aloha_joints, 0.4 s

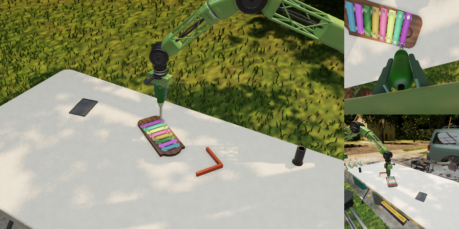R joints -2 63 70 0 47 -62, 1062 33 155, -1 0 -100, 90 -45 -1, 36. Torso joints 791. Base. Camera 812 1473 1123, 11 -80 -59, -99 -14 1
[-0.033, 1.107, 1.220, -0.003, 0.825, -1.076, 0.35, 0.791, 0.000, 0.000, 0.000]

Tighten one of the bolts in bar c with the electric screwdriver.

[-0.033, 1.111, 1.219, -0.003, 0.822, -1.076, 0.20, 0.791, 0.000, 0.000, 0.000]
